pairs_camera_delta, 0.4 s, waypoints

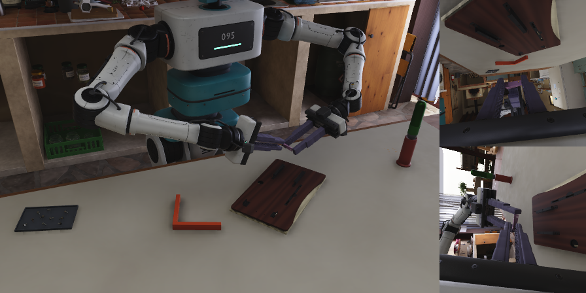R 173 -8 1215, 77 7 63, -33 89 31, 10. L 219 0 1248, -79 57 -25, 54 45 -71, 35. Base. Camera 774, 2 -85 -52

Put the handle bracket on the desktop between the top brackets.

R: position x=+3 y=+1 z=+3 rotation rx=+1.0 ry=+0.1 rz=-1.1 grip=+1 | L: grip=-5 | base forward=+0 left=+0 turn_left=+0.0
